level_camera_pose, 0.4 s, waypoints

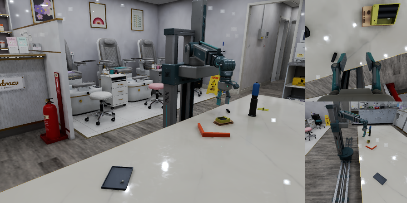R 435 336 1201, -1 100 1, -92 -1 -40, 55. Base. Camera 425, 0 27 96, 100 0 0
R609584550499600501408499460055 B500500500

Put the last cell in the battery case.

R609584550499600501408499460054 B500597498
